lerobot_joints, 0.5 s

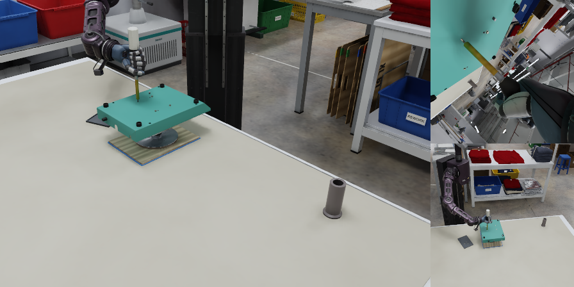R joints 55 50 -75 59 -7 52 -25, 618 -217 256, 91 41 -7, -42 90 -14, 0, tips 30 53 86, 17 31 58, 5 29 58, -8 26 55, -18 25 53. Torso joints 770. Base. Camera 1779 8 705, -86 0 -51, -1 100 1
{"j1.pos": 55.3, "j2.pos": 49.8, "j3.pos": -75.1, "j4.pos": 58.9, "j5.pos": -6.8, "j6.pos": 52.4, "j7.pos": -24.9, "grip.pos": 0, "thumb_x.pos": 29.6, "thumb_y.pos": 53.2, "thumb_z.pos": 86.4, "index_x.pos": 17.2, "index_y.pos": 30.7, "index_z.pos": 58.2, "middle_x.pos": 4.6, "middle_y.pos": 29.5, "middle_z.pos": 58.1, "ring_x.pos": -7.6, "ring_y.pos": 26.0, "ring_z.pos": 54.7, "little_x.pos": -17.7, "little_y.pos": 24.9, "little_z.pos": 53.2, "t1.pos": 769.7, "forward.pos": 0.0, "left.pos": 0.0, "turn_left.pos": 0.0}

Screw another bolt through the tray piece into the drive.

{"j1.pos": 55.3, "j2.pos": 50.1, "j3.pos": -75.2, "j4.pos": 59.1, "j5.pos": -6.9, "j6.pos": 52.3, "j7.pos": -24.8, "grip.pos": 0, "thumb_x.pos": 28.8, "thumb_y.pos": 56.2, "thumb_z.pos": 85.3, "index_x.pos": 17.1, "index_y.pos": 37.7, "index_z.pos": 48.2, "middle_x.pos": 4.1, "middle_y.pos": 39.4, "middle_z.pos": 48.0, "ring_x.pos": -8.7, "ring_y.pos": 37.1, "ring_z.pos": 42.9, "little_x.pos": -18.1, "little_y.pos": 34.7, "little_z.pos": 39.0, "t1.pos": 769.8, "forward.pos": 0.0, "left.pos": -0.1, "turn_left.pos": 0.0}
